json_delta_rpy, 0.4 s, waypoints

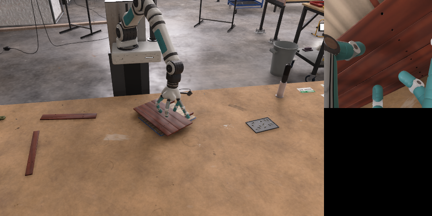R 615 192 68, 9 -12 -99, 50 -85 15, 68, tips 0 -43 145, 113 -37 129, 25 34 145, -25 34 145, -113 -37 129. Base. Camera 1743 0 864, -82 11 -56, 14 99 0

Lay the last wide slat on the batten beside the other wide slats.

{"arm": {"position": {"x": -42.7, "y": 14.0, "z": -20.8}, "rotation": {"roll": -0.1, "pitch": 0.4, "yaw": -0.1}, "grip": 0.44, "thumb": {"thumb_x": 0.0, "thumb_y": -0.2, "thumb_z": 0.1}, "index": {"index_x": 0.6, "index_y": -0.2, "index_z": -0.6}, "middle": {"middle_x": 0.0, "middle_y": -0.1, "middle_z": 0.0}, "ring": {"ring_x": -0.2, "ring_y": 0.3, "ring_z": 0.1}, "little": {"little_x": 0.4, "little_y": 0.0, "little_z": 0.4}}}
